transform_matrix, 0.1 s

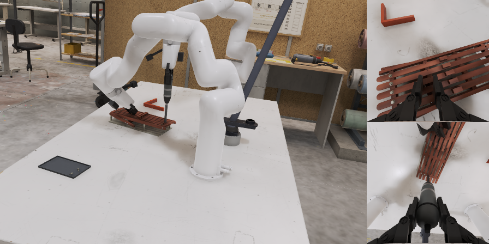R 304 15 258, -1 1 -100, 9 -100 -1, 35. L 478 -11 75, -37 -60 -70, -85 53 -1, 20. Camera -16 1429 593, 15 -93 -35, -97 -20 10
right matrix: 0.996 0.092 -0.007 0.304 0.092 -0.996 0.012 0.015 -0.006 -0.013 -1.000 0.258; gripper: 0.035
left matrix: -0.375 -0.850 -0.371 0.478 -0.596 0.528 -0.605 -0.011 0.710 -0.005 -0.704 0.075; gripper: 0.020

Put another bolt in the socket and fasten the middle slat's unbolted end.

right matrix: 0.996 0.090 -0.005 0.304 0.090 -0.996 0.016 0.014 -0.004 -0.016 -1.000 0.258; gripper: 0.020
left matrix: -0.373 -0.850 -0.373 0.476 -0.602 0.527 -0.600 -0.009 0.706 0.001 -0.708 0.069
